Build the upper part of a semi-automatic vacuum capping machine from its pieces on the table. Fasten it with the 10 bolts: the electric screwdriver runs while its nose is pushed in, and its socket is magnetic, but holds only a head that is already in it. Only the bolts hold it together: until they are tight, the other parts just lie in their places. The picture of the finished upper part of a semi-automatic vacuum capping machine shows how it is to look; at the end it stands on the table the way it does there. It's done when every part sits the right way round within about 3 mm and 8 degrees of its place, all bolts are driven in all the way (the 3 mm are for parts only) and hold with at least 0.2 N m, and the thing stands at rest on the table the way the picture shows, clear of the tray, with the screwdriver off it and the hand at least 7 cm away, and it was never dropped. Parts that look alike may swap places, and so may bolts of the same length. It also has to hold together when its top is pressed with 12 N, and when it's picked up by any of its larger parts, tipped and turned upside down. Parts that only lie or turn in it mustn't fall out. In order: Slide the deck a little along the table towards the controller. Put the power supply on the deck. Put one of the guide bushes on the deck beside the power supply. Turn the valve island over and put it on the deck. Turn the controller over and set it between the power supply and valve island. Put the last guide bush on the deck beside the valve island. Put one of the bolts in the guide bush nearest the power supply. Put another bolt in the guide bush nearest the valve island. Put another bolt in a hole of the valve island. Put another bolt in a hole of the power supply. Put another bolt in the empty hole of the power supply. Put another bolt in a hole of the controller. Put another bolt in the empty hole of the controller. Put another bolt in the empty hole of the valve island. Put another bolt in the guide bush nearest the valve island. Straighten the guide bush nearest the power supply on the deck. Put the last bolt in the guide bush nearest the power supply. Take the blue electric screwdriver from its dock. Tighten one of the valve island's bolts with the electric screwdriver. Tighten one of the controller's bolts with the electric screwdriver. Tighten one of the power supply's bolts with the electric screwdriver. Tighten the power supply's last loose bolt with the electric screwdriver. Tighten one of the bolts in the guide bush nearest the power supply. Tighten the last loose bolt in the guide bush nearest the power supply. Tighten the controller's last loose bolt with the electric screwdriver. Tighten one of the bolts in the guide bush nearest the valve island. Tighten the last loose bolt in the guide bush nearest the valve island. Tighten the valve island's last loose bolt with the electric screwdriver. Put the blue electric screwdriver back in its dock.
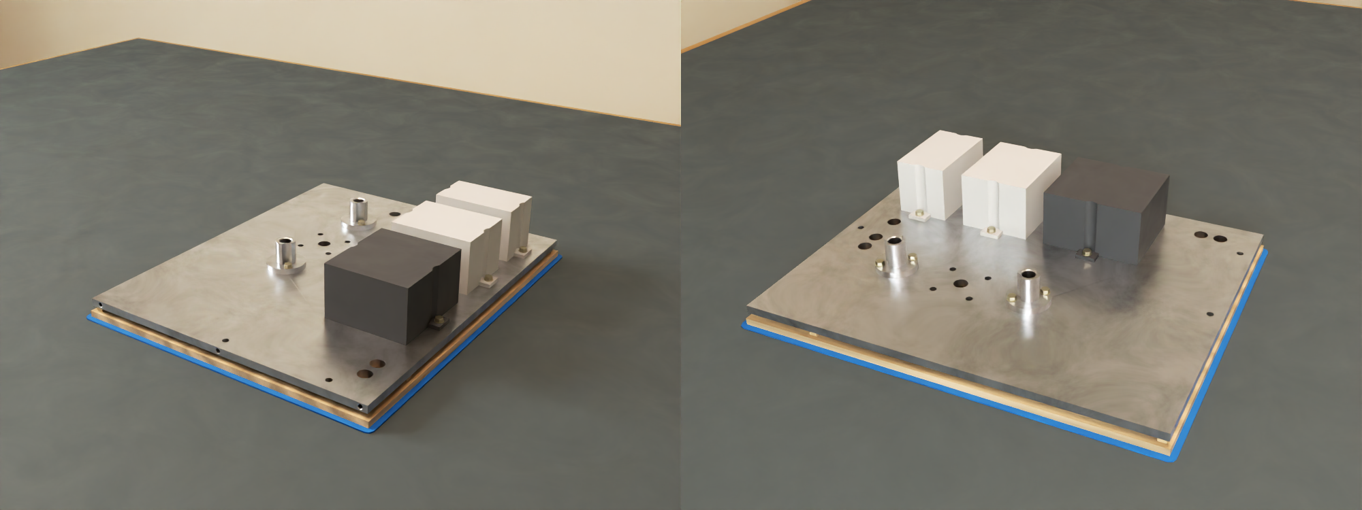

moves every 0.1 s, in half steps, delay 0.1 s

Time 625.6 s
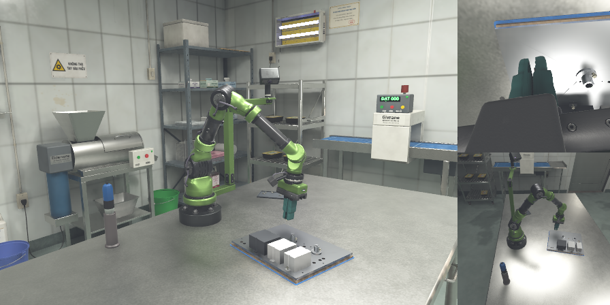C510 R548611532488599502563509422006e495505546

R505500383476504518500
R505500385476504518500
R503504393479504516500
R502510405482502513500
R496520428487502510500
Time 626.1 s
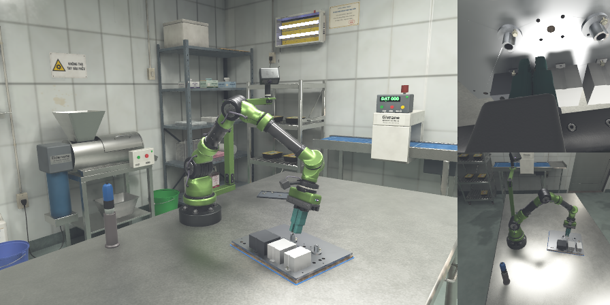C510 R549611502472595485558504419006e504514539

R494528452490502507500
R493530473494500503500
R493526487
R496516496
R497508500
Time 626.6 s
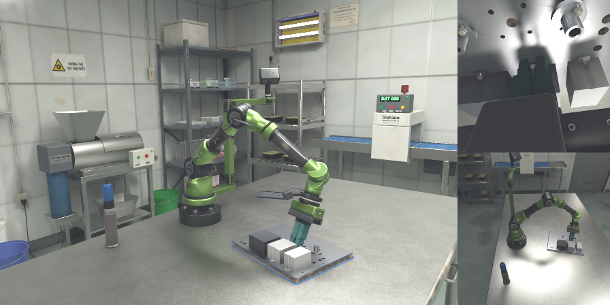C510 R547617493468592480557502418006e509520535

R500504500
hold
hold
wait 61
R499500499
R496500499
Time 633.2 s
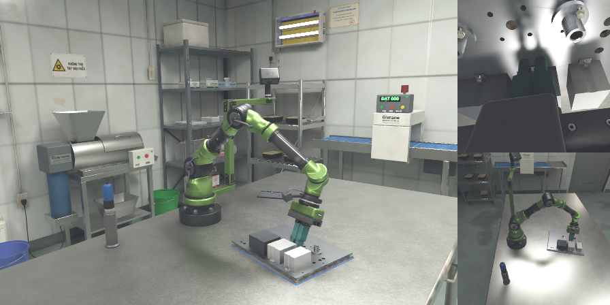C510 R547618493468592480557502418006e509520535

R493502496
R492502494
R492504494
R494506497
hold
